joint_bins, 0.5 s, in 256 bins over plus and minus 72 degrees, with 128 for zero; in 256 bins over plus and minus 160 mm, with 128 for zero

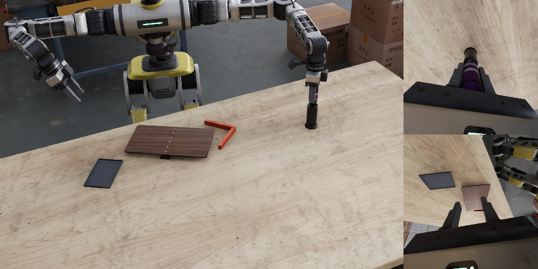R joints 112 80 -104 111 120 -79 -53, 385 -282 230, 6 48 -87, -99 12 0, 46. L joints 110 81 -117 76 95 -84 -121, 398 563 131, 0 0 -100, -91 42 0, 33. Torso joints 362. Base. Camera 1942 86 1139, -81 3 -59, 9 99 -7

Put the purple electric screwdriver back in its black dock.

128 128 128 128 128 128 128 106 125 128 127 128 129 131 128 35 128 128 128 128
